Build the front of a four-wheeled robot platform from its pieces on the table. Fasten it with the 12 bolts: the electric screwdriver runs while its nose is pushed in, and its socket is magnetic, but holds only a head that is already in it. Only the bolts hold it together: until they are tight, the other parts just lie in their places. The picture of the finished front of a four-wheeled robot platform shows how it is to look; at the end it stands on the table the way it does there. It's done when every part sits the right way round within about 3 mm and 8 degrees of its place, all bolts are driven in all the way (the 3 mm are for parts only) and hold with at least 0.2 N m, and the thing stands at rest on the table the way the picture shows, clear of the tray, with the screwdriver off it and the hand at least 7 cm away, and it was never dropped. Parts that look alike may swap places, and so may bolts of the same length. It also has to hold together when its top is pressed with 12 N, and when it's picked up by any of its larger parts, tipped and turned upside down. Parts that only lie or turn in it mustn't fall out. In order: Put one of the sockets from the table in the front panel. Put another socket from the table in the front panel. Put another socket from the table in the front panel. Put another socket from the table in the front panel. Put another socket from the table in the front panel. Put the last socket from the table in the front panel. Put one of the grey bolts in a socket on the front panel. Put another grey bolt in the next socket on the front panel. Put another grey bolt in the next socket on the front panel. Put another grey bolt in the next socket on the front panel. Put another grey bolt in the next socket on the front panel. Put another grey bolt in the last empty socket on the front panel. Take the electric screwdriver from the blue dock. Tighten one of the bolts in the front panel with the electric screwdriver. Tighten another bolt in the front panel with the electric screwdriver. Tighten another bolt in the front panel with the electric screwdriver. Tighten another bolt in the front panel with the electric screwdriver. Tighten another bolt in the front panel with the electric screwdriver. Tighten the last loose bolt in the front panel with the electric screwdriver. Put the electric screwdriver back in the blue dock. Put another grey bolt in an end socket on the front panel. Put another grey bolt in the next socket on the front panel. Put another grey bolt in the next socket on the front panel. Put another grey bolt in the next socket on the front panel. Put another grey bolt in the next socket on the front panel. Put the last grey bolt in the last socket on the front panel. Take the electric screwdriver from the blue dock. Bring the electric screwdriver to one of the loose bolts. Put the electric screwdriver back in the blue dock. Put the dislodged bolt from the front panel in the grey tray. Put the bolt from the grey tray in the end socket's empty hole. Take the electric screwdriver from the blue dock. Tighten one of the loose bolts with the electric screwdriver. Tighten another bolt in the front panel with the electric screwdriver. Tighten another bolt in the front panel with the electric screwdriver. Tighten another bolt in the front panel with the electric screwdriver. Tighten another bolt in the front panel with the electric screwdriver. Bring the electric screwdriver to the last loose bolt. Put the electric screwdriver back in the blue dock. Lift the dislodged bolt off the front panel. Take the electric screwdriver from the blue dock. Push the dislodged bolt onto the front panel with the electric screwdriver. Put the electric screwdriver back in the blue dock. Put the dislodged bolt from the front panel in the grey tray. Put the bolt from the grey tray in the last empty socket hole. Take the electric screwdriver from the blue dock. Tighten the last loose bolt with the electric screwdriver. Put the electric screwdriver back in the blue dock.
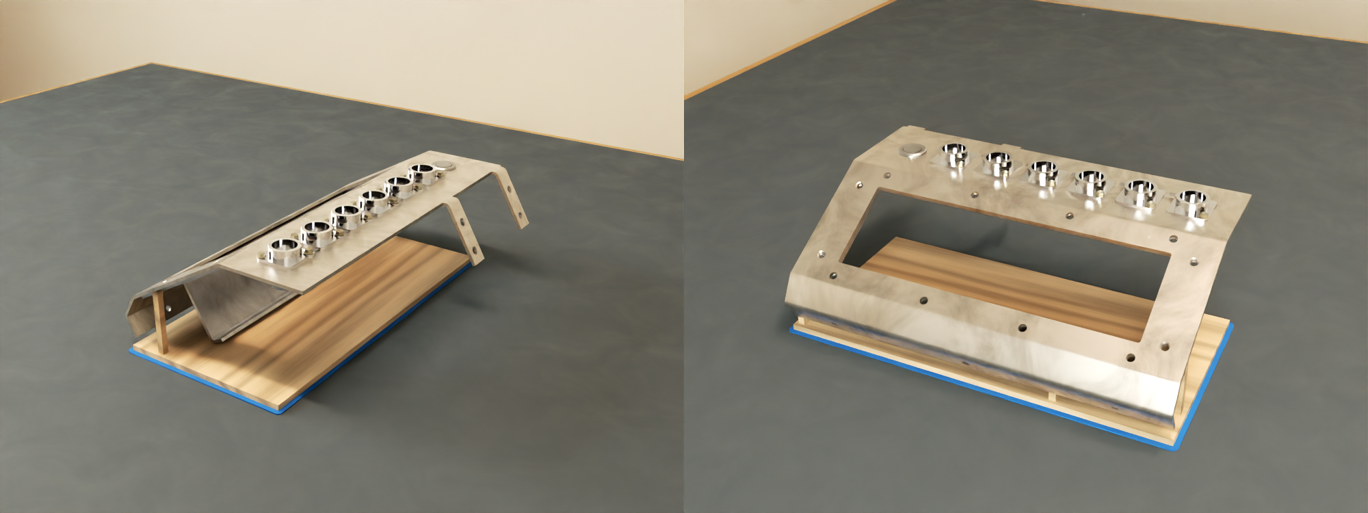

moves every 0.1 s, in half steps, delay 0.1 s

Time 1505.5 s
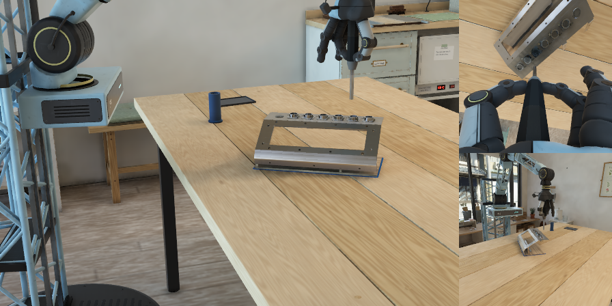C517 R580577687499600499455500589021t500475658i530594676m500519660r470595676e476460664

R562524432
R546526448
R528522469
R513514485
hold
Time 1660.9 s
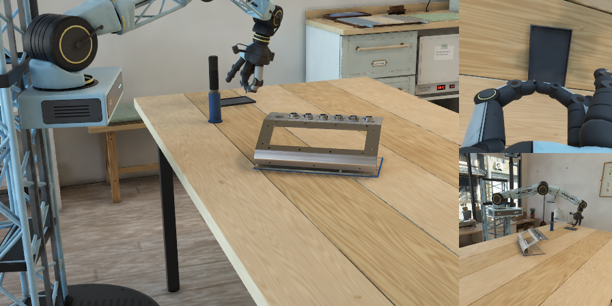C517 R514631851472596499464490593000t500488658i530614665m500509660r470615665e479524756

R492518522
R498508506
R499502502
hold
hold
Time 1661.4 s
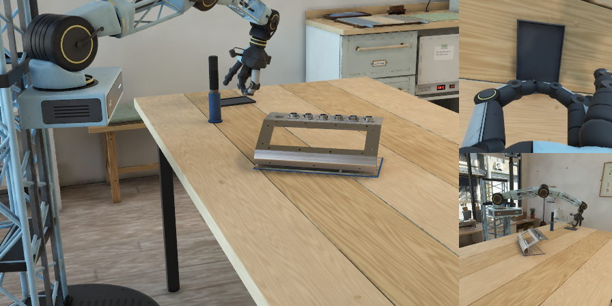C517 R512634856472596500464490593000t500488658i530614665m500509660r470615665e477531760

R500498500500502500500
hold
hold
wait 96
R502498501499500494500
R507496504498500483500
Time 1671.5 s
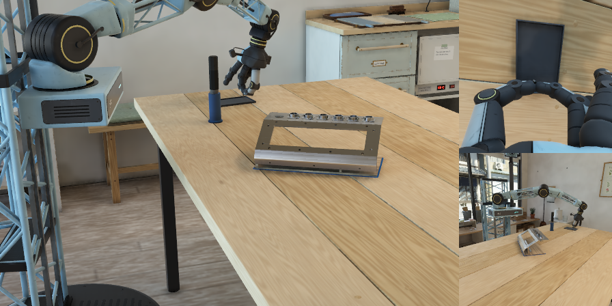C517 R512634856472596500465490593000t500488658i530614665m500509660r470615665e477531760

R509496505500500472500
R509506505500502463500
R509514502500502466500
R502514501500500479500
R501508498501500490500
